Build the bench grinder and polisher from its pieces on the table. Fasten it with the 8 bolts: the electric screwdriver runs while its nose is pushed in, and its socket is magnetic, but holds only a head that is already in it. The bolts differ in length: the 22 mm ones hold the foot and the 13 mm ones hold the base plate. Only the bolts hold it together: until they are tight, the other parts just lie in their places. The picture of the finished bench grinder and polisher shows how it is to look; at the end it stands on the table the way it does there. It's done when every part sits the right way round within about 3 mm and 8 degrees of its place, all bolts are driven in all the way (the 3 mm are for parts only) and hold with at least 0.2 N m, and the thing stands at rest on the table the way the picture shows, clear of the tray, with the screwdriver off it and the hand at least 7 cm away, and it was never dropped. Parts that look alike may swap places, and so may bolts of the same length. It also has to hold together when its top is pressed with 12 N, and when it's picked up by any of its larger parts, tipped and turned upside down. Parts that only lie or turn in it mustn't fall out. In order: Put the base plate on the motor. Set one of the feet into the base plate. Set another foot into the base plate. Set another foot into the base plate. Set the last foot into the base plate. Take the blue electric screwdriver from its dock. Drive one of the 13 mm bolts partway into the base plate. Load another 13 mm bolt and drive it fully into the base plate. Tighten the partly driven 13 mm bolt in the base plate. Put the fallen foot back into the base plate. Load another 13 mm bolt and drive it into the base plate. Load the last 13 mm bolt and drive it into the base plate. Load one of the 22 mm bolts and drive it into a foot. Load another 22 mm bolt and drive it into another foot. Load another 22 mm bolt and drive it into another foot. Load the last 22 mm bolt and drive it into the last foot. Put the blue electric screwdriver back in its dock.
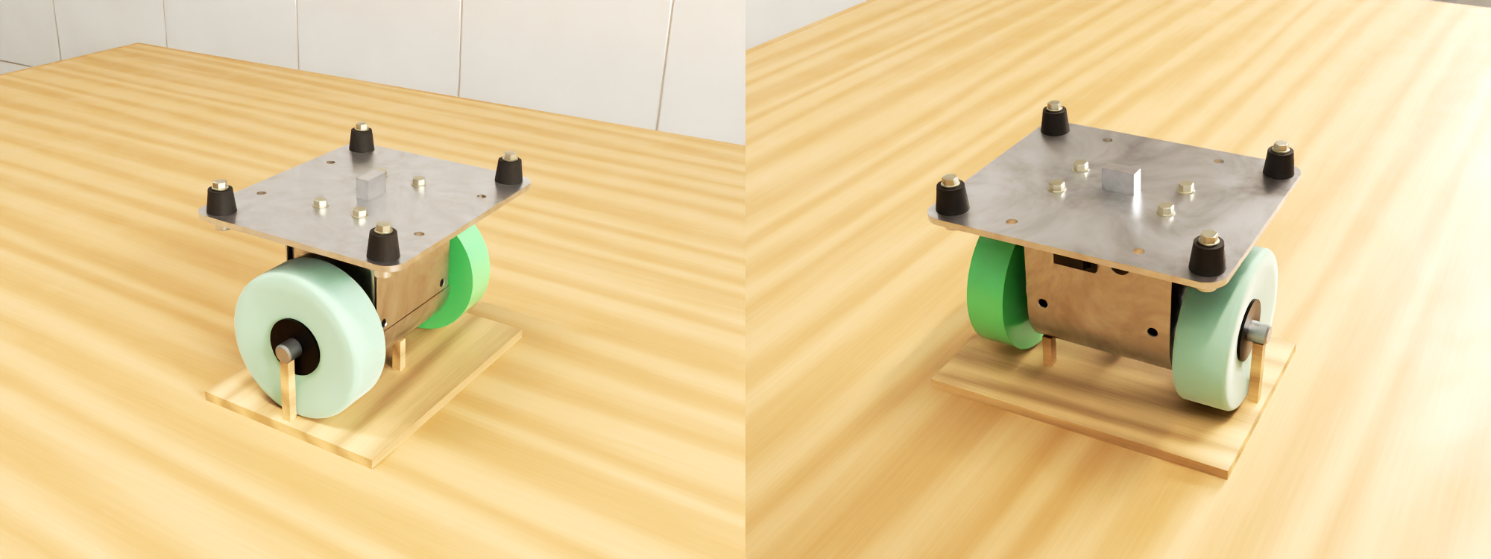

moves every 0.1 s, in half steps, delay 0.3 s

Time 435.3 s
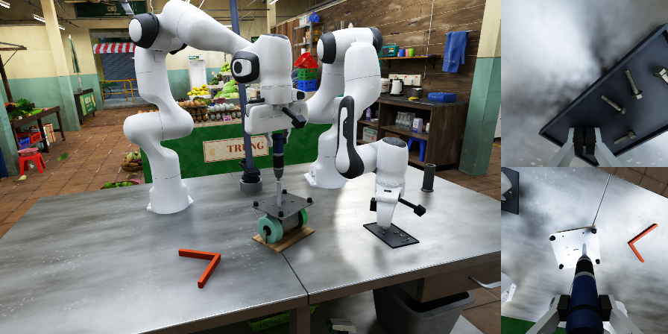C518 R517556473501600500416501446031e424471543 L605634487500600500453500412003e584489542

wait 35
R500502500 L500498500
R500506500 L500492500
R500512500 L500480500
R500516500 L498462499500498500500
R500516500 L496444499499496504500
R499514502 L490432499497490510500
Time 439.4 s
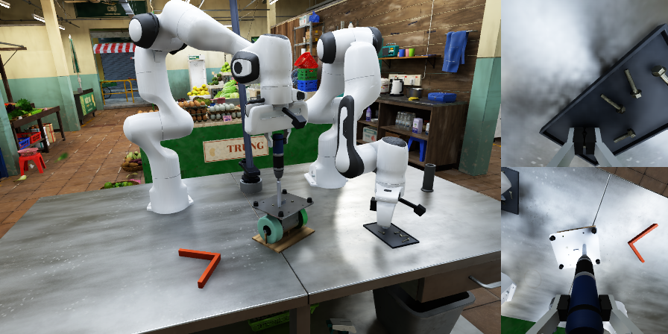C518 R517557473501600500416501446031e424472543 L605633487500600500453500412003e584488543

L485432500497482516500
L480440496498476520500
R498516499 L478452496499474525500
L476462495499474525500
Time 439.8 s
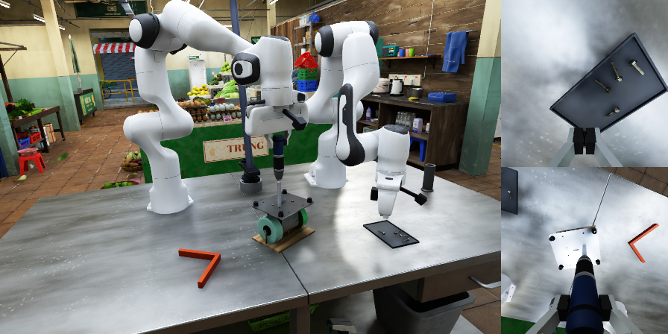C518 R517557473500600500416500446031e424472542 L604623487497600499456497410003e584482553

L476466495499476525500
L476468497501476525500
L476468497503474526500
L476470497503476526500
